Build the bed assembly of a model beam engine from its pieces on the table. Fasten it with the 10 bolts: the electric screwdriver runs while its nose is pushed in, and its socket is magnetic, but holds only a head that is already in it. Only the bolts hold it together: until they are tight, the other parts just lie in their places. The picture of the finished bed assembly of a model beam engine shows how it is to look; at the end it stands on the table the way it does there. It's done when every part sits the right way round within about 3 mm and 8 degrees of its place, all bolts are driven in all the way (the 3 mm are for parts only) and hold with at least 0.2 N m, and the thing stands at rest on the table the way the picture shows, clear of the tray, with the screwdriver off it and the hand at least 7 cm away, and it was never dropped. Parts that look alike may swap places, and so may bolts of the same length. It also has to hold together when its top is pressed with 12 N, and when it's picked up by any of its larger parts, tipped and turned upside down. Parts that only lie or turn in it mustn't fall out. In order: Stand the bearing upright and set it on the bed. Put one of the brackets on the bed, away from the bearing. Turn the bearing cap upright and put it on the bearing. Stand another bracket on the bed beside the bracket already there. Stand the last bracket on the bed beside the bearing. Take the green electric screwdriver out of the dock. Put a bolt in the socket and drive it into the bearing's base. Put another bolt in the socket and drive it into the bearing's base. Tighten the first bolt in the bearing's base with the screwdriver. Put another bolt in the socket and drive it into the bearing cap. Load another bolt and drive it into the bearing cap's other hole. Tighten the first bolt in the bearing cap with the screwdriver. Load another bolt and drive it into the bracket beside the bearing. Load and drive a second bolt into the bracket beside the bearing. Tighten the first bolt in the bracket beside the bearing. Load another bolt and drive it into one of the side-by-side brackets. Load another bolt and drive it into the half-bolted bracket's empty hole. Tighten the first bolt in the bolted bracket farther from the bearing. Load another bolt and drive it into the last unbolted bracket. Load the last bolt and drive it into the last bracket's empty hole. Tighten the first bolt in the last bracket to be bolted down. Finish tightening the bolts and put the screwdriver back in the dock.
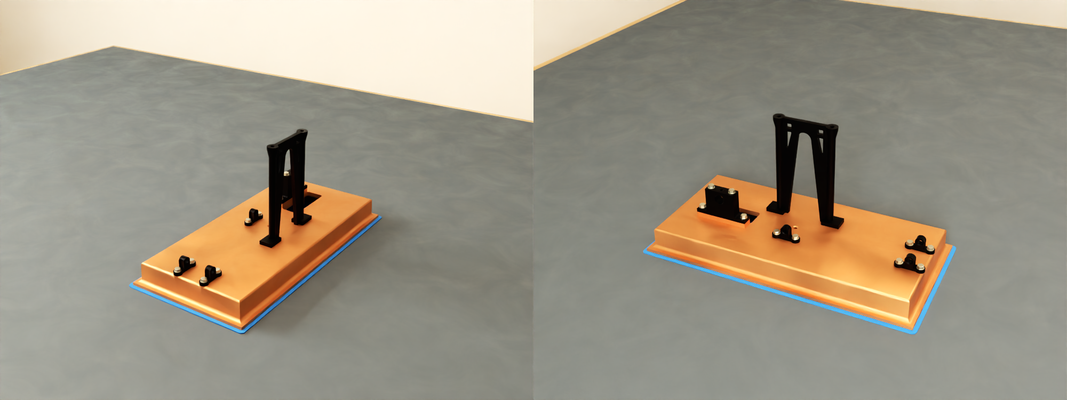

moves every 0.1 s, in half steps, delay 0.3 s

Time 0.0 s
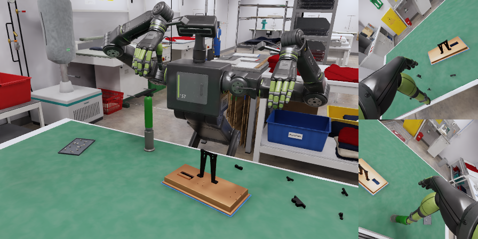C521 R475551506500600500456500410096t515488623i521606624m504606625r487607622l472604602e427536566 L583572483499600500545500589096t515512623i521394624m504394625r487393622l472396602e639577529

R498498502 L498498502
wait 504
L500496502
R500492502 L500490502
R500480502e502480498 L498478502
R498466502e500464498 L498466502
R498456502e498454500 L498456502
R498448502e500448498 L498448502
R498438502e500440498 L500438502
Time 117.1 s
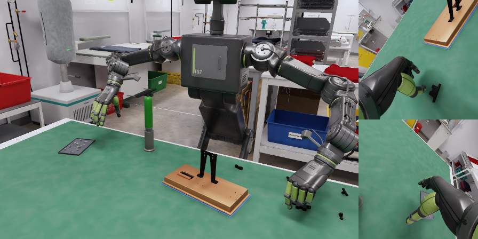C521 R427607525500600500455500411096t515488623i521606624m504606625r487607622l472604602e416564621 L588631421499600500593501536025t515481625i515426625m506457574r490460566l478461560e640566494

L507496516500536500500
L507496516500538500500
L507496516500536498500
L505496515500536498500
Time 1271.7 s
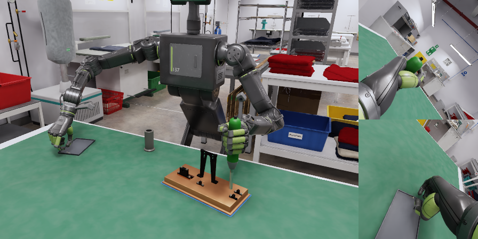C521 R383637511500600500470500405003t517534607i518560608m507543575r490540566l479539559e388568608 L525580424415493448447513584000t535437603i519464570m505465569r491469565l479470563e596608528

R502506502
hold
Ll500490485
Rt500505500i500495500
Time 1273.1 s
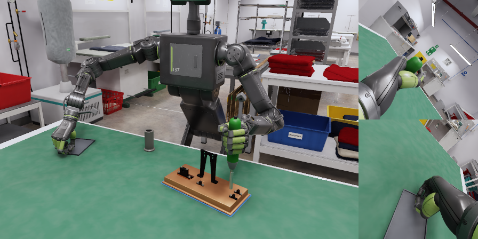C521 R385641511500600499470499405000t517540607i518558608m507543575r490540566l479539559e389570608 L525580424415493448447513584000t535437603i520464570m505466569r491469565l479470563e596608528

Rm500500497l500500497 Lm500488490
R502498502500498500500m500500498r499501498
R500498502500488500500m500501498r499501498
R500496502500478500500l500501499
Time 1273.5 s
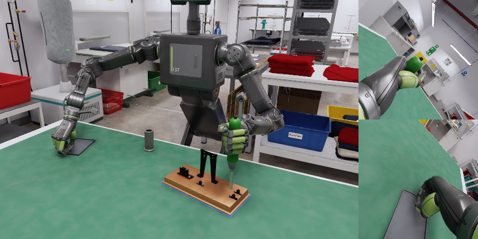C521 R385641511500600499470499405000t517541606i519556607m507543572r491540564l479539558e389570608 L525580424415493448447513584000t535437603i520464570m505466569r491469565l479470563e596608528

R499496504500470500500r500500499e494484497
R499498506500466500500
R499498506500464500500
R499496506500462500500l501500500 Li501493486
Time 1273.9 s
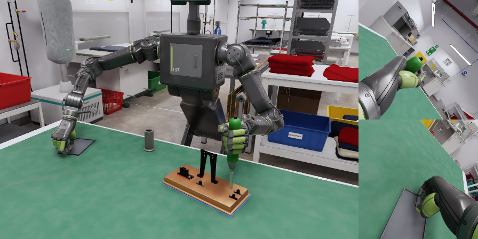C521 R385641511500600500482500402000t517541606i519555607m507544570r490541562l478540556e388568607 L525580424415493448447513584000t535437603i520464570m506465569r491469565l479470563e596608527

R501498506500462500500
R501498504498464500500
R501498504498462500500
R499496504500462500500
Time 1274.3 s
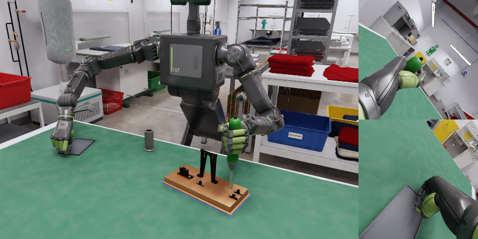C521 R384641512500600500510500400000t517541606i519555607m507544570r490541562l479540555e388567606 L525580424415493448447513584000t535437603i520464570m506465569r491469565l479470563e596608527

R499498504500462500500 Ll499491486
R501498504500462500500
R501498506500464502500
R501496504500464502500
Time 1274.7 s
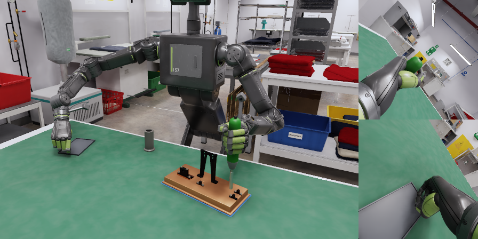C521 R384641513500600499534499406000t517541606i519555607m507544570r490541562l479540555e389569604 L525580424415493448447513584000t535437603i520464570m506465569r491469565l479470563e596608527

R499498504500462500500 Ll500490486
R499496504500464500500
R501498504500466500500 Ll501490485
R501498504500466500500
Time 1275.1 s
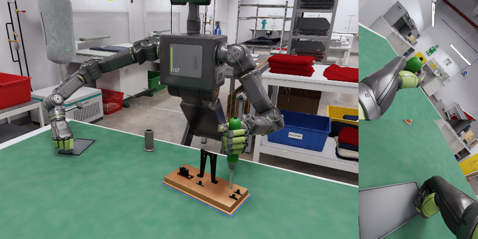C521 R384641513500600499559500419000t517541606i519555607m507544570r490541562l479540555e390571599 L525580424415493448447513584000t535437603i520464570m506465569r491469565l478470563e597608527

R501498504500470500500e509494463
R499496504500478500500
R499498504502488500500
hold
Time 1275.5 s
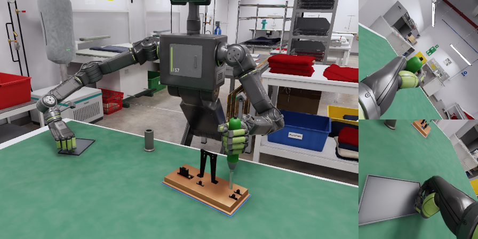C521 R384641514500600499578499438000t517541606i519555607m507544570r490541562l479540555e392573592 L525580424415493448447513584000t535437603i520464570m506465569r491469565l478470563e597608527

Rt500499500i500501500m500500501r500500501l500500501
Rt500495501i499503501m500500502r500500502l500500502 Lm499488490
Rt500493501i499505501r500499503
Rm500500502r500499503l500500502
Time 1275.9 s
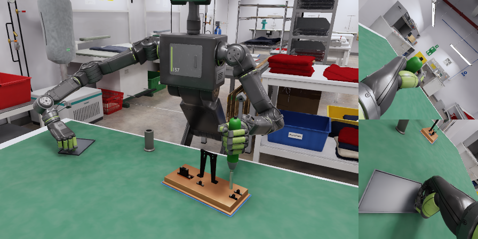C521 R384641514501600500585499447000t517541606i519555607m507544570r490541562l479540556e393572588 L525580424415493448447513584000t535437603i520464570m506465569r491469565l478470563e596608528

Rm499500502r500500502
R500496502
R500488502m500500502r500500501l500499501
R500480500
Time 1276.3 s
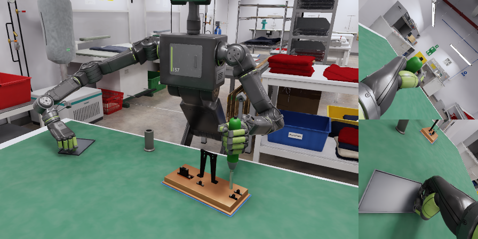C521 R384641514501600500585499447002t517535607i518560608m507544572r490540565l478540558e393572588 L525580424415493448447513584000t535437603i520464570m505465569r491469565l478470563e596608528

R498476498
R495476493l501500501
R494480491
R496486491 Lm500488490
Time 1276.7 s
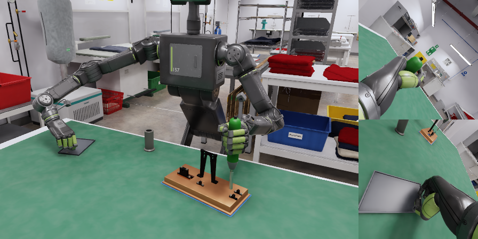C521 R384638514501600500585499447003t517534607i518561608m507544574r490540566l478539559e392571588 L525580424415493448447513584000t535437603i520464570m505465569r491469565l478470563e596608528

hold
hold
hold
hold
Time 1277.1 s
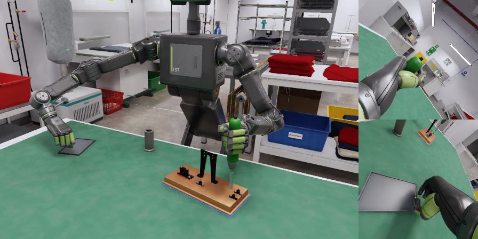C521 R383635512501600500585499447003t517534607i518561608m507544574r490540566l479539560e393569586 L525580423415493448447513584000t535437603i520464570m505465569r491469565l478470563e596608528

R500498502
hold
Lm500489489
hold
hold
hold
Ll500491485
hold
hold
Lm500488490
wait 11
Lm499488490
Li501492486
hold
hold
hold
hold
hold
hold
hold
Ll501490484
hold
hold
Lm500488490
hold
hold
hold
hold
hold
hold
R502498502500502500500 Lm500489489
R502498502500510500500 Ll500491485
R500498502498520500500
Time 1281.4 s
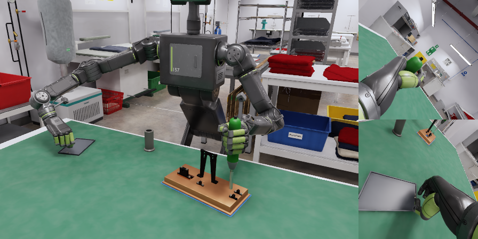C521 R382635512501600500585499447003t517534607i518561608m507544574r490540566l479539560e393569586 L525580424415493448447513584000t535437603i520464570m505465569r491469565l479470563e596608528

R500498502498526500500
R502498502500532500500
R502498502500534500500 Lm500488490
R502498502500534500500
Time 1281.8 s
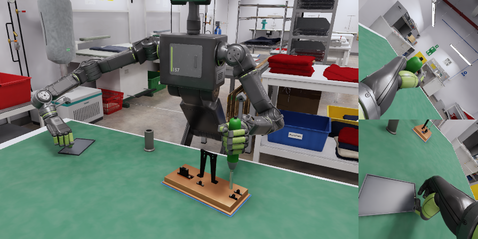C521 R382635512501600499577499436003t517534607i518561608m507544574r490540566l479539560e391570591 L525580424415493448447513584000t535437603i520464570m506466569r491469565l478470563e596608528

R500498502500534500500
R500498502500534500500
R500498502500532500500
R500498502500532500500e492486523
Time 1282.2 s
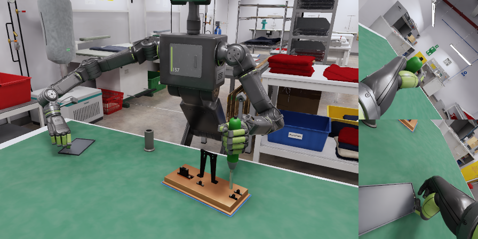C521 R382635512501600500557500418003t517534607i518561608m507544574r490540566l479539560e389569598 L525580424415493448447513584000t535437603i520464570m506465569r491469565l478470563e596608528

R500498502500534502500
R500496502500534502500 Lr499487489
R500496502500534500500 Ll500490485
R500498502500534500500 Lm499488490
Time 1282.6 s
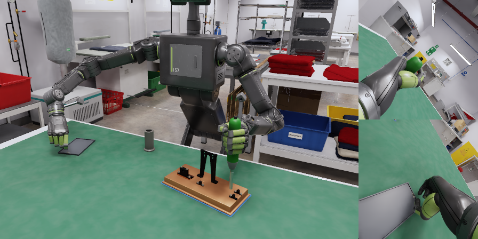C521 R382635512500600500535500406003t517534607i518561608m507544574r490540566l479539560e388567604 L525580424415494448447513584000t535437603i520464570m506465569r491469565l478470563e597608527

R502500502500534500500
R502498502500534500500
R502498500500534500500
R500498500500534500500
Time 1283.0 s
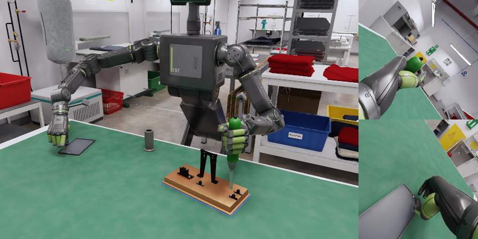C521 R382635512500600500513500401003t517534607i518561608m507544574r490540566l479539560e387565606 L525580424415493448447513584000t535437603i520464570m505465569r491469565l478470563e597608527

R500498500500532500500
R500498502500528500500
R500498502500524500500
R500498502498518500500
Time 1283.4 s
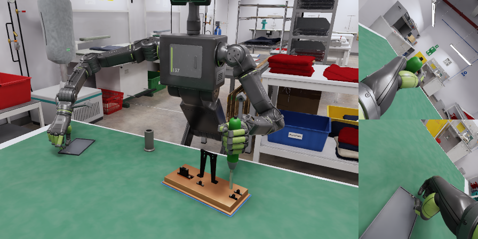C521 R382635512500600501484501401003t517534607i518561608m507544574r490540566l479539560e387564608 L525580424415493448447513584000t535437603i520464570m505465569r491469565l478470563e597608527

R502498502500510500500 Lr498488489
R502498502
hold
hold
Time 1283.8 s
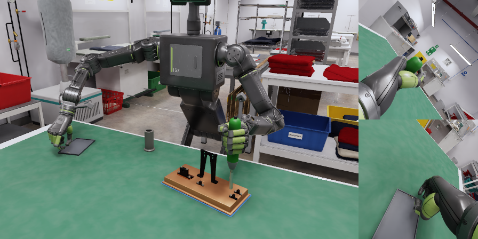C521 R382635512500600500471500404003t517534607i518561608m507544574r490540566l479539560e387565608 L525580424415493448447513584000t535437603i520464570m505465569r491469565l478470563e597608527

Lm500488490
hold
hold
hold
Li500492486
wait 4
R502500500 Lr499487489
R508506499498498500500 Li501492486
R514514499498494500500
R516518499e503502492
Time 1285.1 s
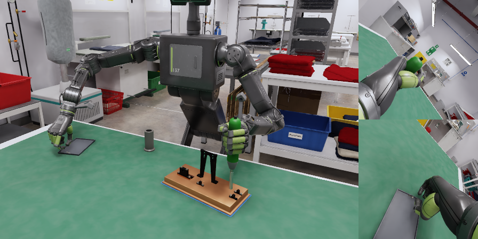C521 R382635512500600501471501404003t517534607i518561608m507544574r490540566l479539560e387565608 L525580424415493448447513584000t535437603i519464570m505465569r491469565l478470563e597608527

R513518498498496500500 Ll501490485
R506512499
R504510503 Lm500489489
hold
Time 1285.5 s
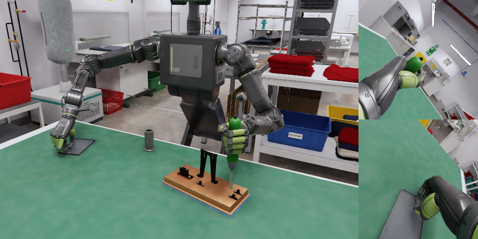C521 R384639511501600500474500404003t517534607i518561608m507544574r490540566l479539560e387566607 L525580424415493448447513584000t535437603i520464570m505465569r491469565l478470563e596608527

R500498502 Ll500490485
Rt500504500
hold
hold
Rt500502500 Lm500488490
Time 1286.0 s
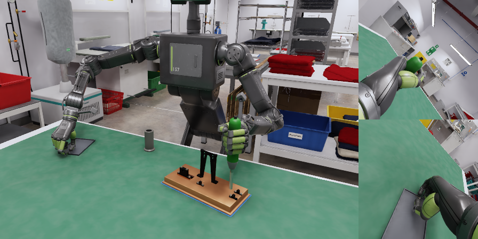C521 R385641511501600499475499403003t517534607i518561608m507544574r490540566l479539560e388566607 L525580424415493448447513584000t535437603i520464570m506466569r491469565l479470563e596608528

hold
Rt500501500
Rt500501500
Rt500503500
hold
Rt500504500
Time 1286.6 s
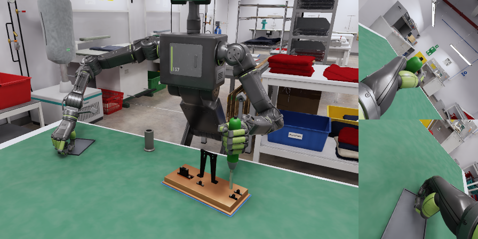C521 R385641511501600499475499403000t518539607i518561608m507544574r490540566l479539560e388566607 L525580424415493448447513584000t535437603i520464570m506465569r491469565l479470563e596608528

Rt500499499i500499499 Lm499488490
Rt500499499i500498499m500500498r500501498l500500498
Rt500500499i500497499m500500497r500500497
Rm500500497r500500497l500500497 Lr498487489
Ri500498500m500500497r500500497
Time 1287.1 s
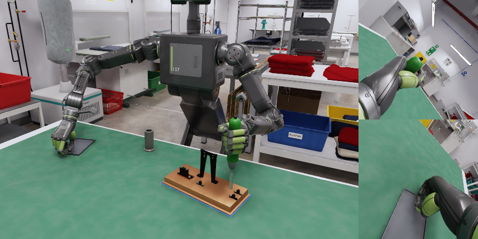C521 R385641511501600499474499403000t518541606i518560607m507544574r490540566l479539560e388566607 L525580424415493448447513584000t535437603i520464570m505465569r491469565l479470563e596608528

Rr500501498
Rl500500499
Li501493486l500491486
hold
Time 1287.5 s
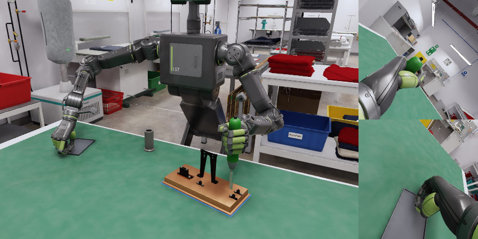C521 R385641511501600499474499403000t518542606i519557607m507544570r490541562l479540556e388566607 L525580424415493448447513584000t535437603i520464570m505465569r491469565l478470563e596608528

hold
R502498502500498502500
R501496504500488502500
R501496504500478500500i500499500
R499498506500470500500 Lm500489489
R501498506500466500500
R499496506500464500500t500501500
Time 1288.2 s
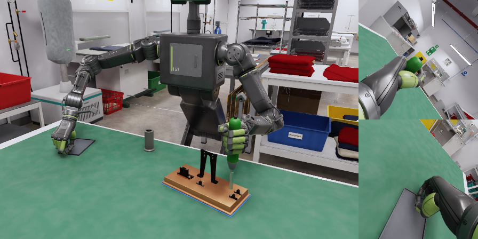C521 R385641511500600499481499402000t518542606i519557607m507544570r490541562l479540556e388566607 L525580424415493448447513584000t535437603i520464570m505465569r491469565l478470563e596608528

R499498506500462500500
R501498506500462500500 Lm500488490
R503498507500464500500 Ll500491485
R503498507500464500500
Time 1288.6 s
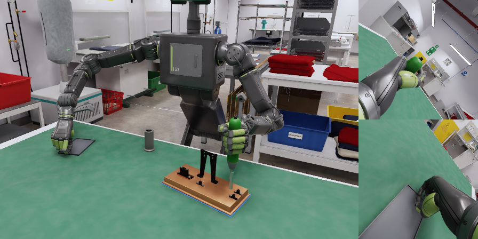C521 R384641512500600499510499401000t518542606i519557607m507544570r490541562l479540556e387565606 L525580424415493448447513584000t535437603i520464570m505466569r491469565l478470563e596608528

R501498506500464500500
R501498506500464500500
R501496506498466500500
R501498506500472500500
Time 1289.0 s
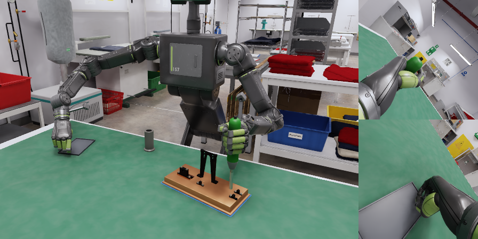C521 R385641513500600500534500406000t518543606i519557607m507544570r490541562l479540556e388567605 L525580424415493448447513584000t535437603i520464570m506465569r491469565l478470563e596608528

R499498504500478500500
R502498502500488500500
Lr499487489
R502498502t500498500i500501500m500500501r500500501l500500501
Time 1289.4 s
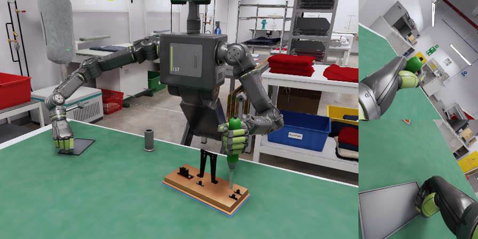C521 R385641514501600500555499416000t518543606i519557607m507544570r490541562l479540556e389569602 L525580424415493448447513584000t535437603i520464570m506465569r491469565l478470563e596608528

Rt500494500i500502500m500500502r500500502l500500502
Rt500492501i500503501l501499503
Rt500493501m500500502r500500502
Rm499500502r500500502l500500502 Ll501490485
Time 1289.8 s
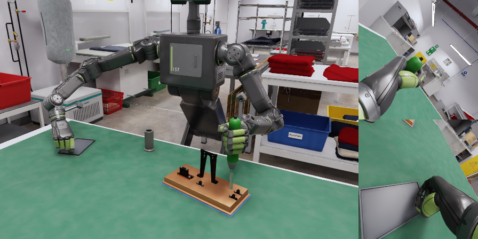C521 R385641514501600500557499418000t518541606i519558607m507544570r490541563l478539557e389570600 L525580424415493448447513584000t535437603i520464570m506465569r491469565l478470563e596608528

R502496502t500498500m499500503
R500488502r500499501
R498480500m500500501
R496476497
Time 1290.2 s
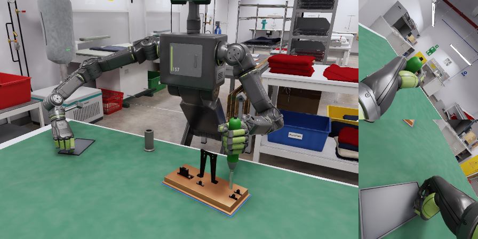C521 R385641514501600500557499418002t518534607i519560608m506544573r490541565l479539559e389570600 L525580424415493448447513584000t535437603i520464570m506465569r491469565l478470563e596608528

R493476495
R489480494
R491488496
R496492499 Ll500491485
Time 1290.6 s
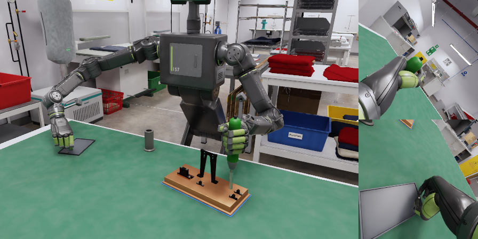C521 R384637514501600500557499418003t518534606i519560608m506544574r490540566l478539560e389568600 L525580424415493448447513584000t535437603i520464570m506465569r491469565l479470563e596608528

hold
hold
Lr498488489
hold
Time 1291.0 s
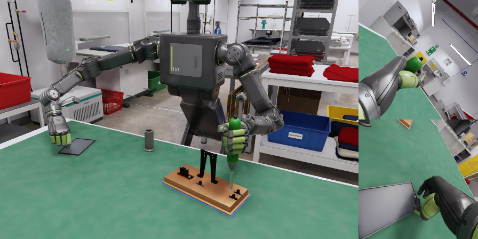C521 R382635513501600500557499418003t518534606i519560608m506544574r490540566l478539560e389568599 L525580424415493448447513584000t535437603i520464570m506465569r491469565l479470563e596608528

hold
hold
hold
hold
hold
hold
hold
Lr499488489
hold
hold
hold
hold
Lm499489489
hold
hold
hold
Lm500488490
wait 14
Li501492486
R502498500500502500500
R500498500500510500500
R500498502500520500500e494490513
R500498502500528500500
R500498502500532500500
R500498502500534500500
